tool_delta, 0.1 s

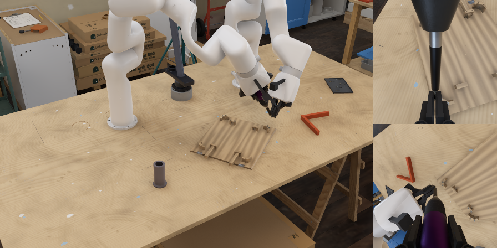R 260 741 1370, 39 82 42, -83 51 -21, 35. L 345 875 1460, -39 82 -42, -73 0 68, 2. Camera 983, 0 54 84, 100 0 0

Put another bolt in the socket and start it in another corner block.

R500500499500500500466 L501501500500500500498
